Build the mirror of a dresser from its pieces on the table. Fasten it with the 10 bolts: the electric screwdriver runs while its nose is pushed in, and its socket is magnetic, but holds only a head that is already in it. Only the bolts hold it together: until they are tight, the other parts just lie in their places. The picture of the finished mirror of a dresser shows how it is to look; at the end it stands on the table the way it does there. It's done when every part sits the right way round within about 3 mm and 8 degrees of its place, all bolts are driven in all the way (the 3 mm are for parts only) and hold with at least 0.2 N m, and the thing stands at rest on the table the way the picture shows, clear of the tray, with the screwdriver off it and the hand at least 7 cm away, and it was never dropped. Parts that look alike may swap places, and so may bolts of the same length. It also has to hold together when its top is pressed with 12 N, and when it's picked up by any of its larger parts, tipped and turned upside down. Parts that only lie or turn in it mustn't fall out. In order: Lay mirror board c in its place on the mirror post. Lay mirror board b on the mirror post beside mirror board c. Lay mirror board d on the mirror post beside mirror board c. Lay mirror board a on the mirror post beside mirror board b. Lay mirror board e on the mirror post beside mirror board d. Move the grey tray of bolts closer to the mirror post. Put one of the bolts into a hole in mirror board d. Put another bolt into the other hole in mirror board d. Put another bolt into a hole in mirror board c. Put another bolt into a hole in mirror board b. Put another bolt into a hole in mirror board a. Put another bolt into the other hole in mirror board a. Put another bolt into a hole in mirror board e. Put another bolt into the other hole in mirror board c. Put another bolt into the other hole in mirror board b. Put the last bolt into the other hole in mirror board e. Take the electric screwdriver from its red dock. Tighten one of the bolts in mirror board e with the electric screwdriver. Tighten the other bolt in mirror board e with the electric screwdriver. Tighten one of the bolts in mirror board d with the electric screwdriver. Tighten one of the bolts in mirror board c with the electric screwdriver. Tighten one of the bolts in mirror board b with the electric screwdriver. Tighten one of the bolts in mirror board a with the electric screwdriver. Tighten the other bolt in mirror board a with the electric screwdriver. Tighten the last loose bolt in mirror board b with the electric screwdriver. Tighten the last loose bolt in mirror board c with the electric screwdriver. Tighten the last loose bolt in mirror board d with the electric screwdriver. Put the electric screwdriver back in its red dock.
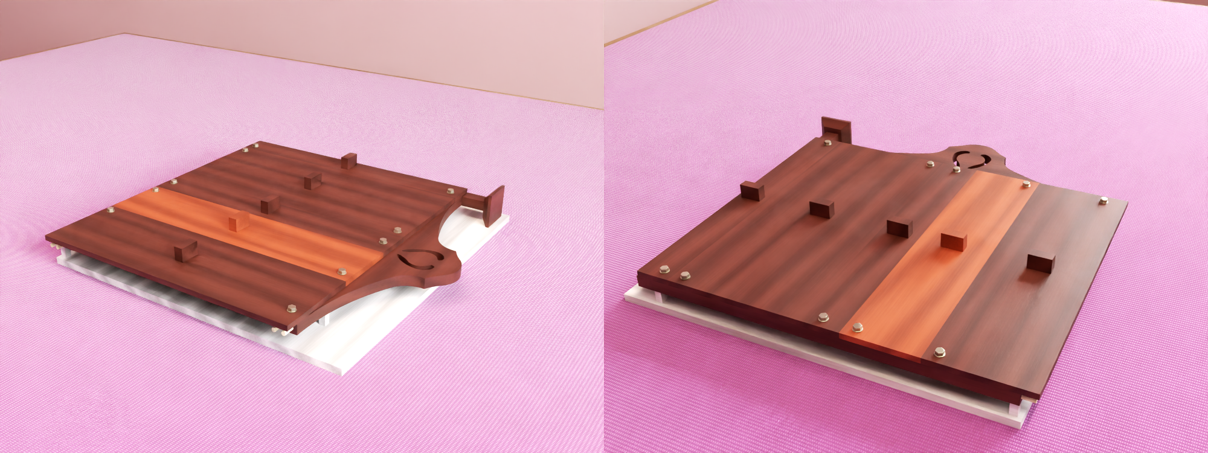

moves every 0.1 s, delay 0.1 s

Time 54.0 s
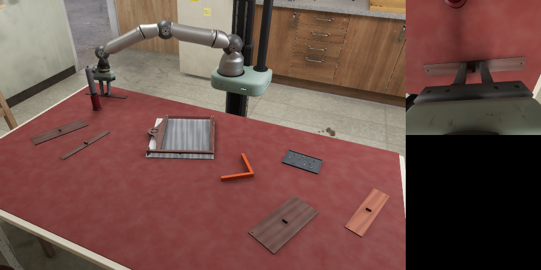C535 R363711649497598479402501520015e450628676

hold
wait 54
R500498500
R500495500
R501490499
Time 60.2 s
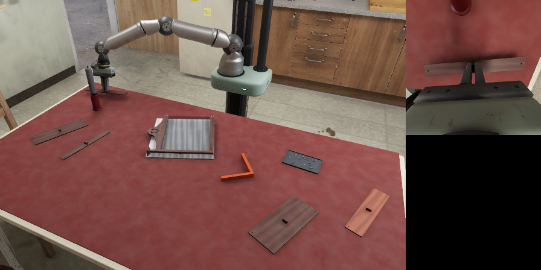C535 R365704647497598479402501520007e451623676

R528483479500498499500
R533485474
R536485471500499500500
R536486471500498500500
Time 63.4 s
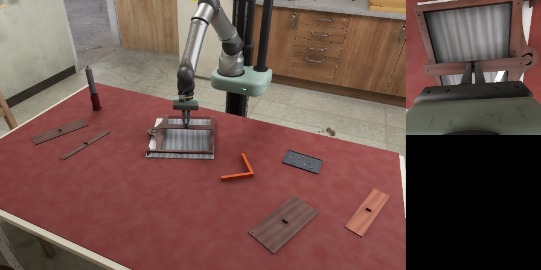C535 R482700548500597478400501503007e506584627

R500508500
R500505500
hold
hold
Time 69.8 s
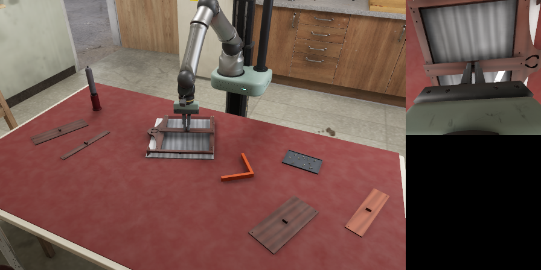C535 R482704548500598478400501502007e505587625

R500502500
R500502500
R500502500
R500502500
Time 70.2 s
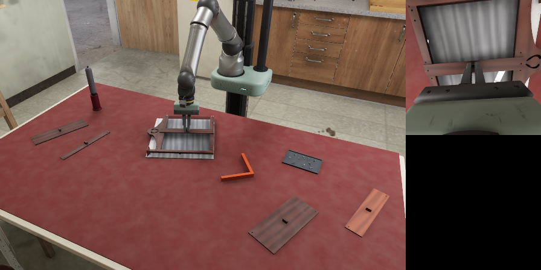C535 R482705548500598478400501502007e505587625

hold
R500501500
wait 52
R500501500500500500517
hold
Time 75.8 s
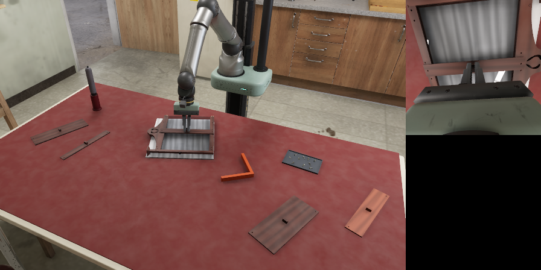C535 R482705548500598478400501502007e505587624

hold
hold
R500499500
R499496500
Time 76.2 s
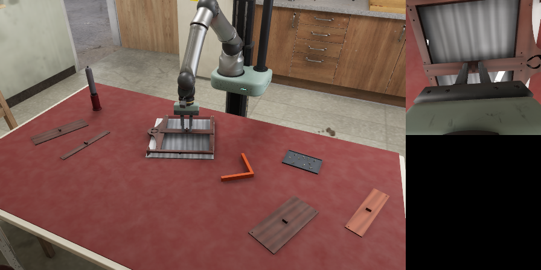C535 R482705548500598478400501502024e505588624

R499493500
R499490499501498500500
R498489499503495500504
R496491498505491500500
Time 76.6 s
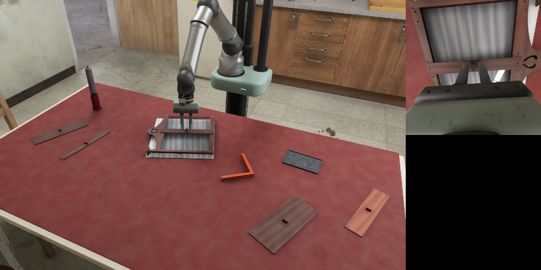C535 R482702548501598480400501500024e505587625

R495494497506488500500
R494498496508486501500
R493500496509485502500
R493500496508484502500
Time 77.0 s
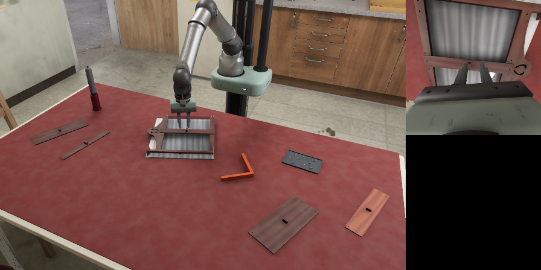C535 R479699547503600491402501480028e503589623

R492500496508484502500
R492500496508484503500
R493500495508484504505
R494500495508485504500
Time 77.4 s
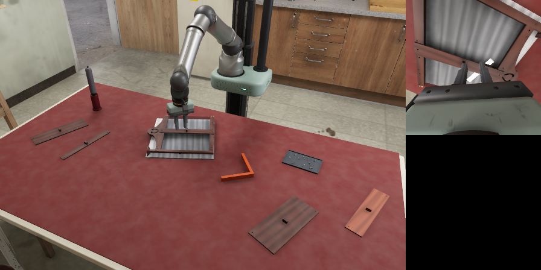C535 R475699546500600504410502457028e502596618

R494500495508485504500
R493500496507484505500
R493500496506484506500
R493500495506484506500
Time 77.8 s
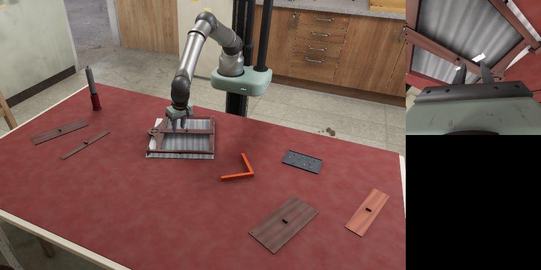C535 R473699545493599513421502439033e503602613

R493500496507484506500
R494500495506485507500
R494500495505485507504
R493500495505484507500
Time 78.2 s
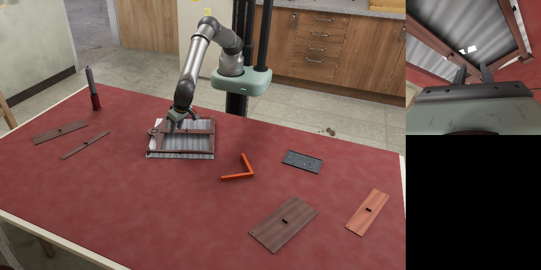C535 R469699543477595520440502420033e506605609

R493500495504484508500
R494500495503484508500
R494499495503484508500
R494500495503484509500
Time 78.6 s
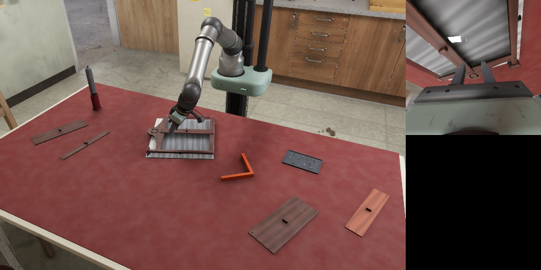C535 R465699541462591518462502408037e509606607

R494500495503484509500
R494500495502484509500
R495500495501485508504
R496500496501487507500
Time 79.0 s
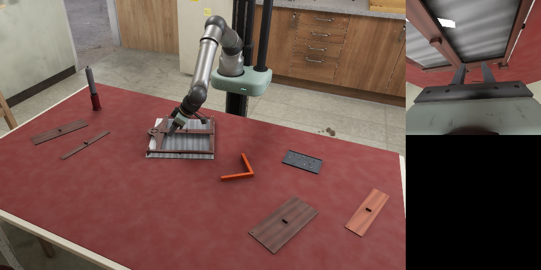C535 R462699539447584510486503401037e514604607

R496500496500489506500
R498500497500492505497
R499500499500495503500
hold
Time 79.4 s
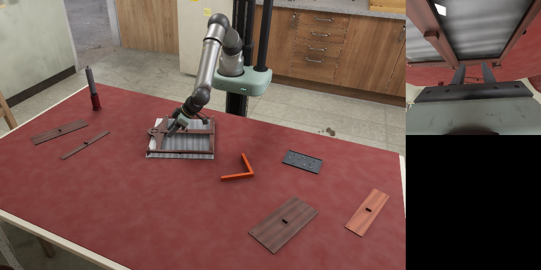C535 R460699537439579502501503400038e517602607

hold
hold
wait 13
B500503500
B500510500
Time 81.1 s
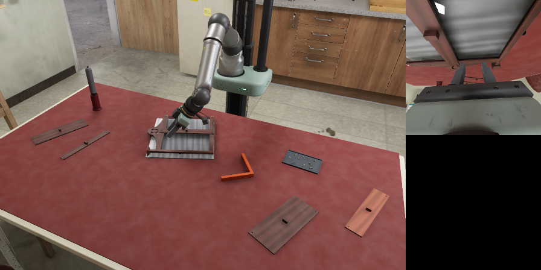C535 R460699537439579501501503400038e517601607

B500518500
B500526500
R500500500 B500533500
B500539499
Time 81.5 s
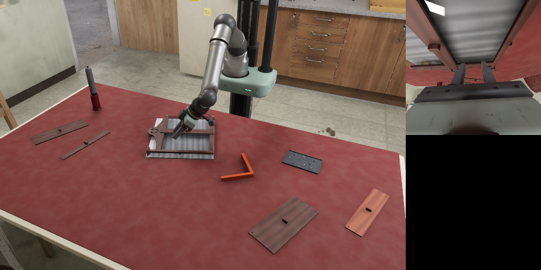C535 R468699533439579501501503400038e524601604

B500545499
B500550499
B500555500
B500560500
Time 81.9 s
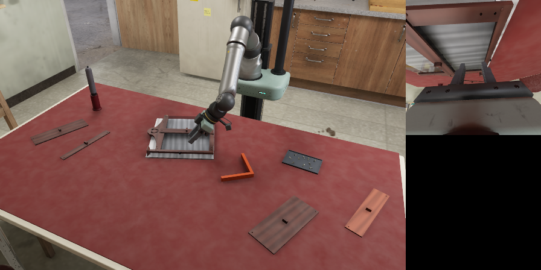C535 R487699525439579501501503400038e542601596

B500564499
B500566499
B500567499
B500569500
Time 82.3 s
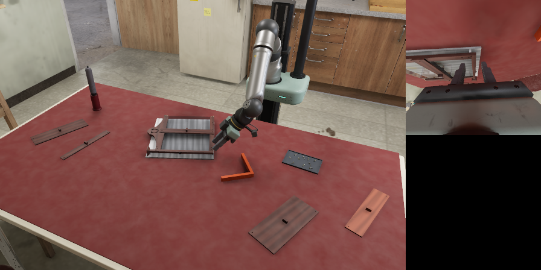C535 R513699513439579501501503400038e567601584

B499569500
B499569499
B500567499
B500565499
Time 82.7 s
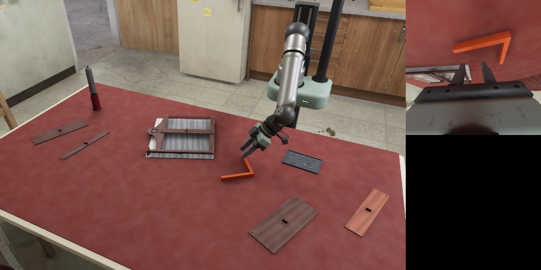C535 R541699500439579502501503400038e595601571

B500562499
B500558500
B499553500
B499548499
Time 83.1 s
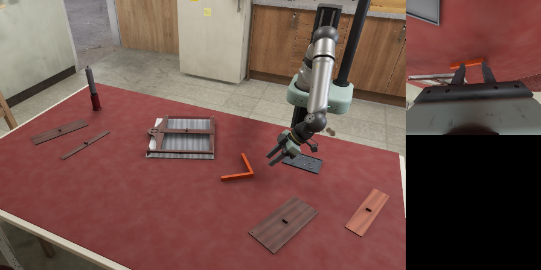C535 R566699489439579502501503400038e621601560

B500542499
B500536500
B500529500
B500522500
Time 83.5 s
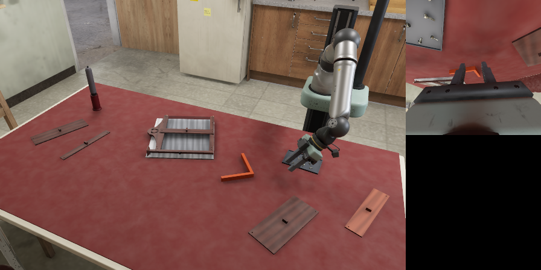C535 R582699481438579502500503400038e638601552

B500515500
B500508500
hold
hold
